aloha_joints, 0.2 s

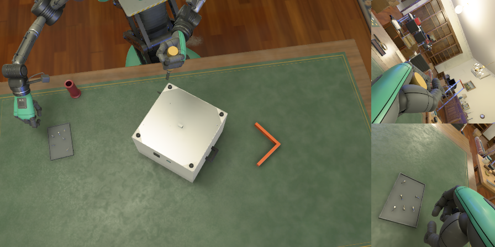R joints -28 40 57 101 57 -68 -4, 303 -648 94, 1 3 -100, 89 -46 0, 2, tips 18 34 107, 18 59 108, 6 44 74, -10 40 66, -21 39 60. L joints 140 8 -126 103 163 41 71, 518 -208 483, 8 -98 18, -100 -7 6, 0, tips 36 -63 103, 20 -35 71, 5 -34 70, -9 -33 63, -22 -31 61. Torso joints 244. Base. Camera 1007 -367 1296, -32 17 -93, 48 88 0
[2.439, 0.148, -2.205, 1.799, 2.850, 0.722, 1.246, 0.00, 0.036, -0.063, 0.103, 0.020, -0.035, 0.071, 0.005, -0.034, 0.070, -0.009, -0.033, 0.063, -0.022, -0.031, 0.061, -0.489, 0.704, 1.001, 1.764, 0.993, -1.187, -0.062, 0.02, 0.018, 0.034, 0.107, 0.018, 0.059, 0.108, 0.006, 0.044, 0.074, -0.010, 0.040, 0.066, -0.021, 0.039, 0.060, 0.244, 0.000, 0.000, 0.000]

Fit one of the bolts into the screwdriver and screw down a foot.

[2.485, 0.265, -2.232, 1.826, 2.867, 0.627, 1.303, 0.00, 0.035, -0.065, 0.102, 0.020, -0.044, 0.055, 0.005, -0.045, 0.061, -0.009, -0.041, 0.054, -0.022, -0.040, 0.045, -0.464, 0.729, 0.984, 1.709, 1.038, -1.184, -0.102, 0.03, 0.018, 0.034, 0.107, 0.018, 0.059, 0.108, 0.006, 0.044, 0.075, -0.010, 0.040, 0.066, -0.021, 0.039, 0.060, 0.242, 0.000, 0.000, 0.000]
